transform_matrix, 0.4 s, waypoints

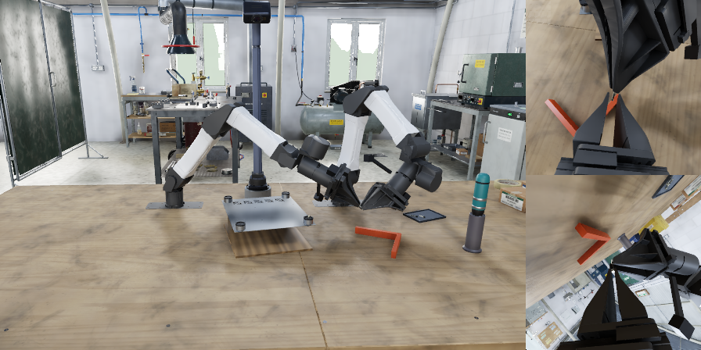R 324 281 95, 41 83 -38, -69 55 46, 6. L 326 305 87, 25 -64 -73, -97 -11 -23, 15. Camera 1451 -45 502, -96 4 -27, 4 100 0
right matrix: -0.595 -0.692 0.409 0.324 -0.075 0.554 0.829 0.281 -0.800 0.463 -0.381 0.095; gripper: 0.006
left matrix: -0.071 -0.966 0.248 0.326 -0.761 -0.108 -0.640 0.305 0.645 -0.234 -0.728 0.087; gripper: 0.015

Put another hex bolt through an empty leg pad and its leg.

right matrix: -0.595 -0.693 0.407 0.323 -0.081 0.555 0.828 0.279 -0.800 0.459 -0.386 0.097; gripper: 0.000
left matrix: -0.077 -0.967 0.243 0.323 -0.760 -0.100 -0.642 0.308 0.645 -0.234 -0.727 0.092
